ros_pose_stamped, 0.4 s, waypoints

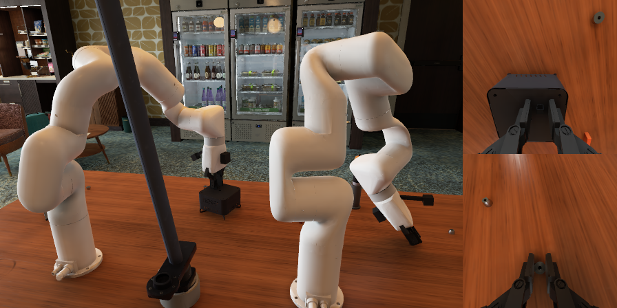R 325 -618 34, -10 -60 -79, -99 17 0, 17. L 454 21 107, 0 -1 -100, 94 -35 0, 26. Camera -569 -264 582, 92 20 -33, 21 -98 -2
right_pose: {position: {x: 0.3246, y: -0.6183, z: 0.0340}, orientation: {x: 0.609, y: -0.724, z: 0.209, w: 0.247}}
right_gripper: {position: 0.0170}
left_pose: {position: {x: 0.4541, y: 0.0209, z: 0.1066}, orientation: {x: 0.820, y: 0.572, z: -0.003, w: 0.002}}
left_gripper: {position: 0.0264}

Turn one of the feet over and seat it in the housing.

right_pose: {position: {x: 0.3246, y: -0.6183, z: 0.0400}, orientation: {x: 0.609, y: -0.724, z: 0.209, w: 0.247}}
right_gripper: {position: 0.0073}
left_pose: {position: {x: 0.4541, y: 0.0209, z: 0.1126}, orientation: {x: 0.820, y: 0.572, z: -0.008, w: 0.002}}
